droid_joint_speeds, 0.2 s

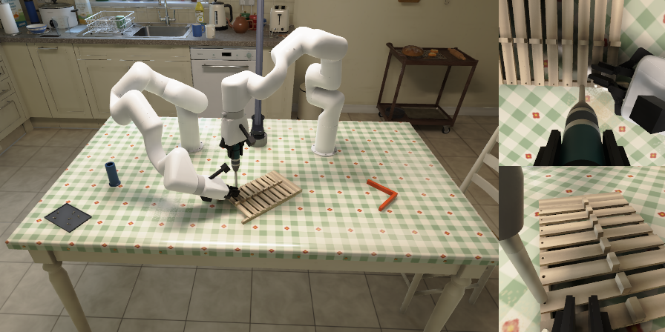R joints -42 54 55 118 17 52 -124, 457 -90 45, -41 77 -50, 88 47 0, 11. L joints 41 15 10 102 -3 64 94, 411 -80 205, 0 2 -100, 67 -74 -1, 34. Camera 1507 12 891, -82 -3 -57, -4 100 1

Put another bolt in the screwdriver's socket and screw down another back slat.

[0.00, 0.00, 0.00, 0.00, 0.00, 0.00, 0.00, 0.88, 0.00, 0.01, 0.00, 0.02, 0.00, -0.03, 0.00, 1.00]
